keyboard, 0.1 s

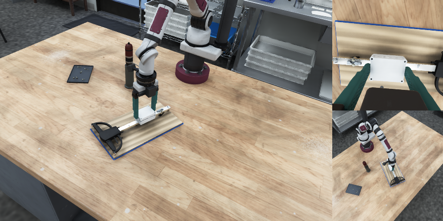R -32 624 705, 0 100 0, -79 0 -62, 67. Camera 1448, 5 66 75, 100 -8 0

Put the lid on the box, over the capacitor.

> x7
